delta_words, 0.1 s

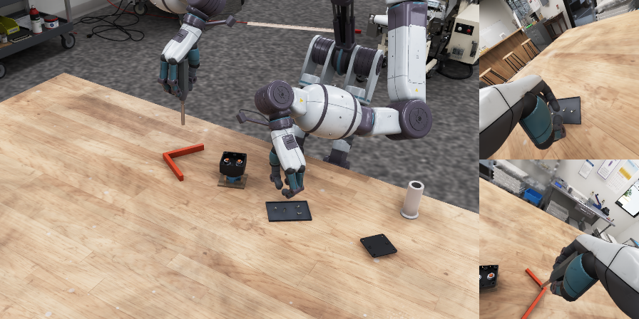R -144 697 1387, 0 100 -1, -71 0 -70, 25, tips 22 33 153, 35 79 155, 9 77 155. L 139 895 1178, -4 100 -3, -51 0 86, 2, tips 24 -42 133, 27 -74 135, 9 -55 93. Base. Camera 1699, 1 56 83, 100 -3 0

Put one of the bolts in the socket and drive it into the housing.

R left 6 up 3 away 1 cw 1 close 15t504533489i496483494m499485494 L up 1 close 1t501500500i500500500m500500500 B500500500
